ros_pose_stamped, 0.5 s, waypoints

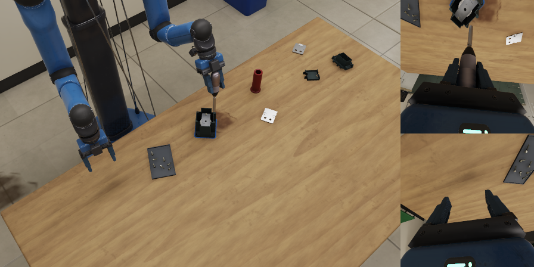R 444 -291 157, 20 -3 -98, 17 98 0, 80. L 505 197 263, 47 -7 -88, 14 99 0, 39. Base. Camera 1246 -477 1359, -45 37 -81, 63 77 -1
right_pose: {position: {x: 0.4443, y: -0.2908, z: 0.1570}, orientation: {x: 0.087, y: 0.991, z: -0.009, w: 0.103}}
right_gripper: {position: 0.0804}
left_pose: {position: {x: 0.5053, y: 0.1966, z: 0.2626}, orientation: {x: 0.068, y: 0.968, z: -0.018, w: 0.243}}
left_gripper: {position: 0.0389}
base: {forward: 0.0000, left: 0.0000, turn_left: 0.000}

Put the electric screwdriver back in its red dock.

right_pose: {position: {x: 0.4438, y: -0.2906, z: 0.1572}, orientation: {x: 0.087, y: 0.991, z: -0.009, w: 0.103}}
left_pose: {position: {x: 0.4747, y: 0.3983, z: 0.2875}, orientation: {x: -0.159, y: 0.956, z: 0.043, w: 0.244}}
left_gripper: {position: 0.0013}
